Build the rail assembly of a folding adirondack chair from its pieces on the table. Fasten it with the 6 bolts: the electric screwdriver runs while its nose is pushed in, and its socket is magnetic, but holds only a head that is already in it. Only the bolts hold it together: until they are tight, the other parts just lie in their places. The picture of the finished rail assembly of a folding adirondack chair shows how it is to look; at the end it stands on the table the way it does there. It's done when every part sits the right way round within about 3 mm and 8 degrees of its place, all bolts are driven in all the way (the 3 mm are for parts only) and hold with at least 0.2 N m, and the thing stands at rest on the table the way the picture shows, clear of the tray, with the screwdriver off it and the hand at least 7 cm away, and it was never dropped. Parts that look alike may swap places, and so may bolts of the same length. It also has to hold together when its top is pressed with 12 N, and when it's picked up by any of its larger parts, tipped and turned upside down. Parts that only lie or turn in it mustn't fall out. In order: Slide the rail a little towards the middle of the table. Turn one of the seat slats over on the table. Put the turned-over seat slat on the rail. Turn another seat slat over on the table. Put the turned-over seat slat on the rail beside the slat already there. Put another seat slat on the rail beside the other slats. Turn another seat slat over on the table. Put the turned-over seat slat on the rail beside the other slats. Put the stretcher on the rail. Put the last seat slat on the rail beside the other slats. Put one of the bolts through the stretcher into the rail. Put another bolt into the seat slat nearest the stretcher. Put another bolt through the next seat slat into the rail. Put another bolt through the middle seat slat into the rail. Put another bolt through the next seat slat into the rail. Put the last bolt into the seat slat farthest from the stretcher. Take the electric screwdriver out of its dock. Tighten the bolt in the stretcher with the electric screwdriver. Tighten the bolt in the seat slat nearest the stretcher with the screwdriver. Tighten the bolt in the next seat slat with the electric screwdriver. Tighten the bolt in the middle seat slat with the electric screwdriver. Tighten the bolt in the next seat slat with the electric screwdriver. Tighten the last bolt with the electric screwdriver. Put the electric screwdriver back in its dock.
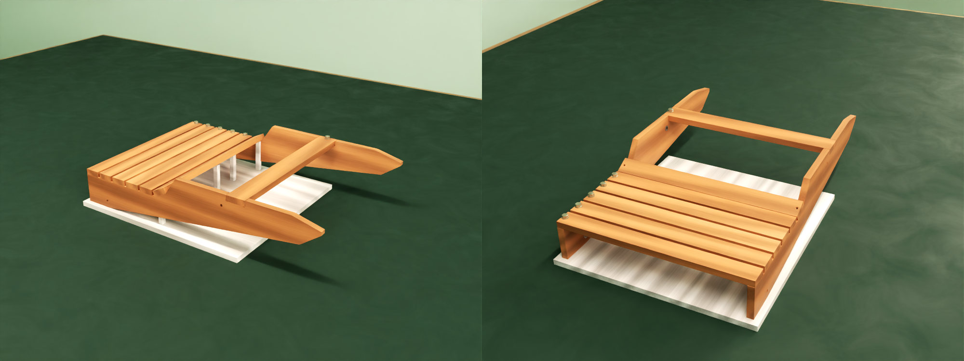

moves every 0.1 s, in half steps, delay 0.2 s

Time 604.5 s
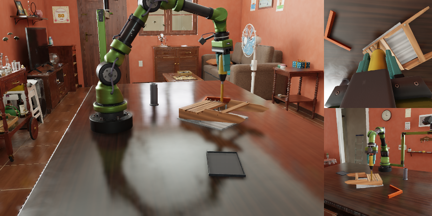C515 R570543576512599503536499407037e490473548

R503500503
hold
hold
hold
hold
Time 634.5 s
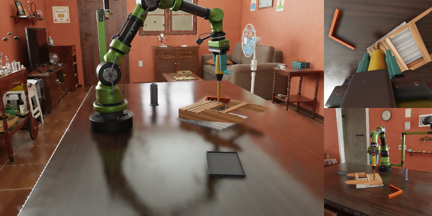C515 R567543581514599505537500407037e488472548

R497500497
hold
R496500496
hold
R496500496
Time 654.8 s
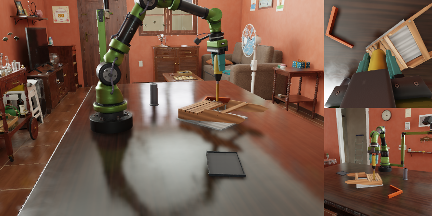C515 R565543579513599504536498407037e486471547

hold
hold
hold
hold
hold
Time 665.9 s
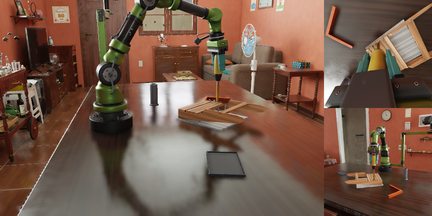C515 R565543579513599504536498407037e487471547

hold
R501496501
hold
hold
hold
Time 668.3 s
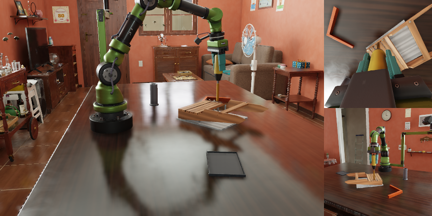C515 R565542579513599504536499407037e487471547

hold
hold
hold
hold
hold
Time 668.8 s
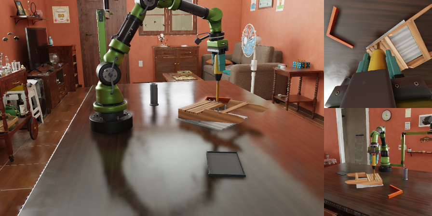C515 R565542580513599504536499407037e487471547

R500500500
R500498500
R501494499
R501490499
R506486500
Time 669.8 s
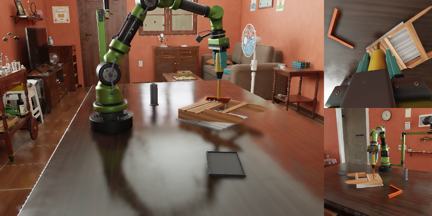C515 R567540580514599504537498407037e488472548

R500498500
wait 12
R496502501
R493504501
R491508502
R491510502499500501500
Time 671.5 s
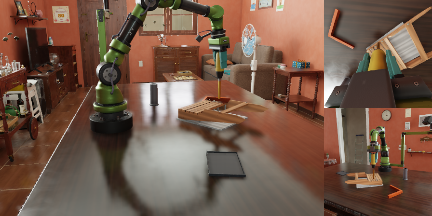C515 R566540580514599504537498407037e487471548

R496510501
R497506500
hold
hold
R500500500
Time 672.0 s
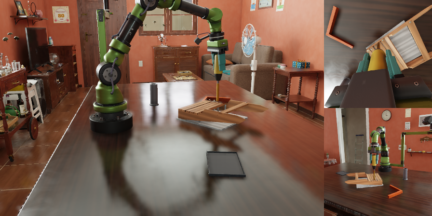C515 R565542580513599503537498407037e487471548

hold
hold
hold
hold
hold
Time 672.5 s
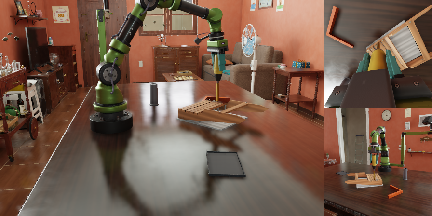C515 R565542580513599503537498407037e487471548

hold
R497500500
R496500498
R497502497
hold
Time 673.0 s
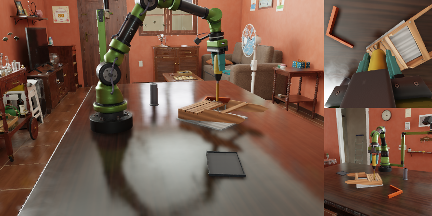C515 R565543580514599503537498407037e487471548

hold
R499500501
hold
hold
hold
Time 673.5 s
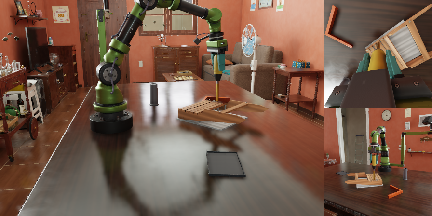C515 R565543579514599503537497407037e486471548

hold
R497500500
hold
R497500497
hold
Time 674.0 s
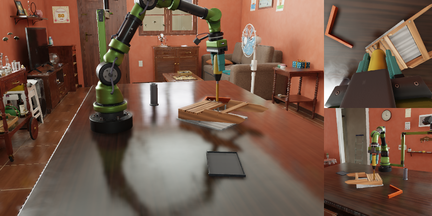C515 R564543579514599503537497407037e486471548

hold
hold
hold
hold
hold
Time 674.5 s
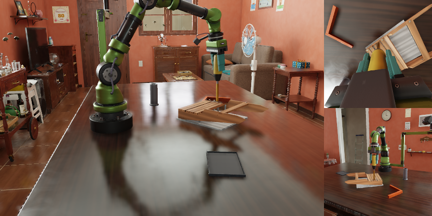C515 R564543579514599503537498407037e486470547

hold
hold
R501500501
R503500503
R503500503
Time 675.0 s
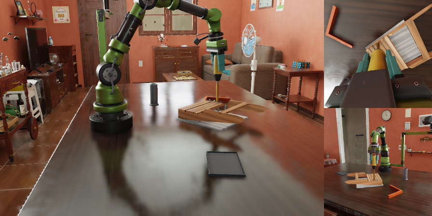C515 R564543579514599503537498407037e486471547

hold
hold
hold
hold
hold
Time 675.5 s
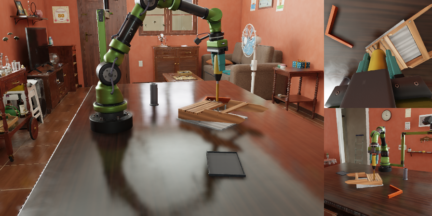C515 R565543580513599503537498407037e487471548

hold
hold
hold
hold
hold
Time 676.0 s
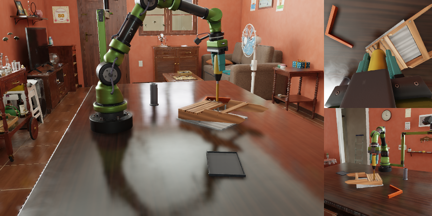C515 R565543580513599503537498407037e487471548

hold
hold
R500500503
hold
hold
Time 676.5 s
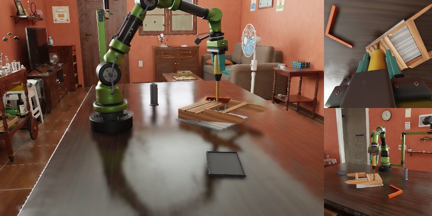C515 R565543580513599502537497407037e487471548

hold
R501502501
hold
hold
hold
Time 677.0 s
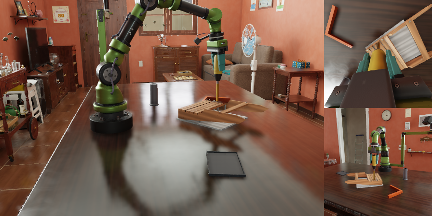C515 R565543580513599502537497407037e487471548

hold
hold
hold
hold
hold
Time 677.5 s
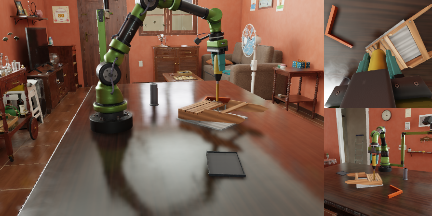C515 R565543580513599502537497407037e487471548

R500500500
R499496499
hold
R500494500
hold
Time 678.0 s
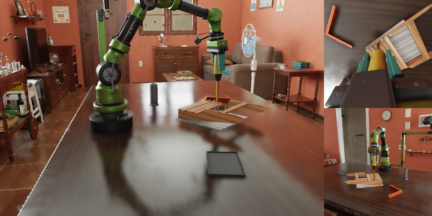C515 R565543580513599503537498407037e487471548

R501496501
hold
hold
hold
hold
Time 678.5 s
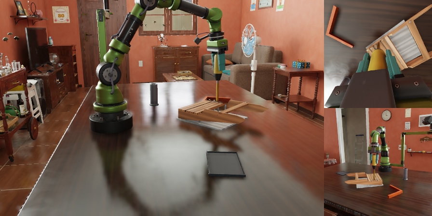C515 R565542580513599503537498407037e487471548

hold
hold
hold
hold
hold
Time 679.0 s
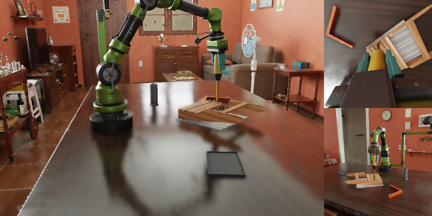C515 R565542580513599503537498407037e487471548

hold
hold
hold
hold
hold
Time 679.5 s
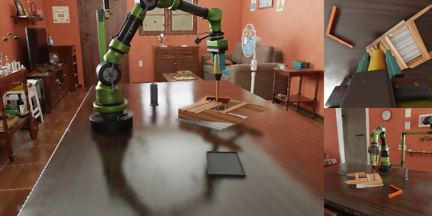C515 R565542580513599503537498407037e487471548

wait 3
R500500500
hold
R500502500
hold
R500502500
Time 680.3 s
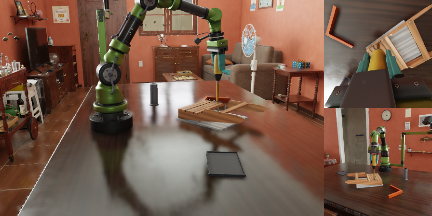C515 R565543580513599503537498407037e487471548

hold
hold
hold
hold
hold
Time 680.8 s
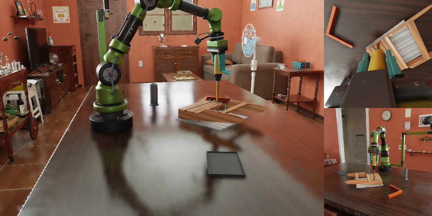C515 R565543580513599503537498407037e487471548

hold
hold
hold
hold
hold
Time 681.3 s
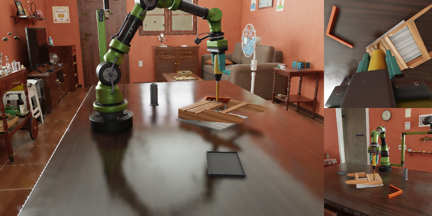C515 R565543580513599503537498407037e487471548

hold
hold
hold
hold
hold
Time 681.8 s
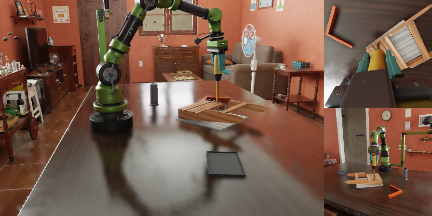C515 R565543580513599503537498407037e487471548

hold
hold
hold
hold
hold
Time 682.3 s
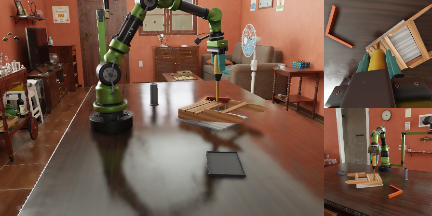C515 R565543580513599503537498407037e487471548

hold
hold
hold
hold
hold
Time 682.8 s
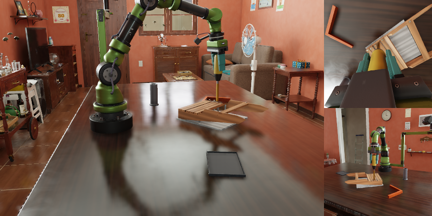C515 R565543580513599503537498407037e487471548

hold
hold
hold
hold
hold
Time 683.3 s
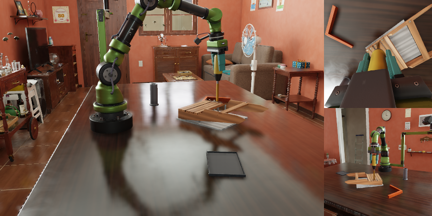C515 R565543580513599502537497407037e487471548

hold
hold
hold
hold
hold
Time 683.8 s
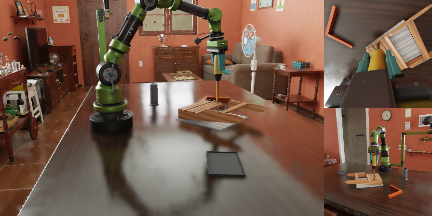C515 R565543580513599502537497407037e487471548

hold
hold
hold
hold
hold
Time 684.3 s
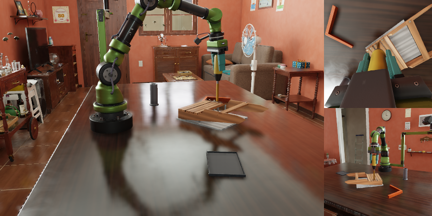C515 R565543580513599502537497407037e487471548

hold
hold
hold
hold
hold
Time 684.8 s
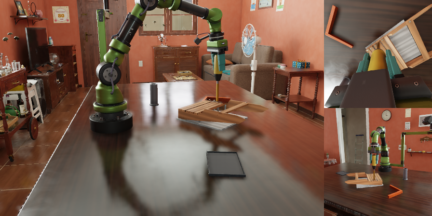C515 R565543580513599502537497407037e487471548

hold
hold
R501498501
R501496501
R501492501
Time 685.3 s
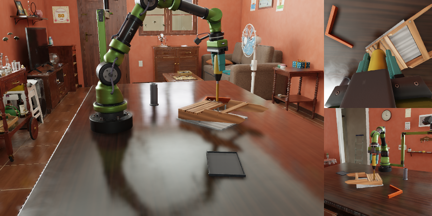C515 R565543580513599502537497407037e487471548

R504486502
R508482500
R511486500500502500500
R510490499
R506492500
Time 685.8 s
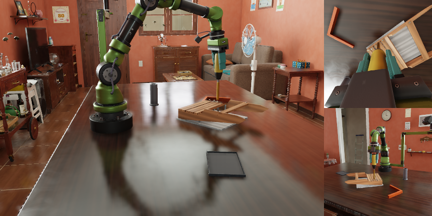C515 R566540580513599503537498407037e488472548

hold
R500498500
hold
hold
hold
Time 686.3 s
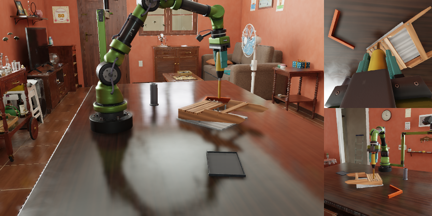C515 R567539580513599503536498407037e488472548

hold
hold
hold
hold
hold
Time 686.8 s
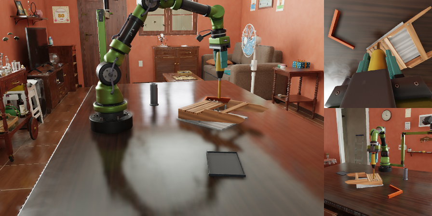C515 R567540580513599503536498407037e488472548

hold
hold
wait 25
R497502500
R493506501
R490508501
